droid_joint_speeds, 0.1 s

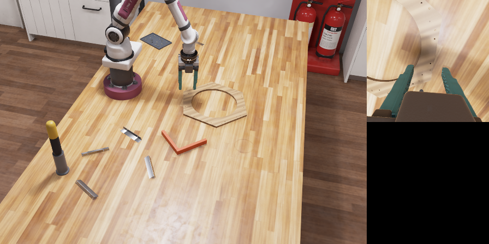R joints 2 23 129 -8 33 62, 300 -6 78, -1 0 -100, -95 -30 1, 50. Camera 603 -1361 1107, -17 73 -66, 97 25 2

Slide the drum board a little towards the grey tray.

[0.11, 0.20, -0.02, 0.02, -0.21, 0.05, 0.37]
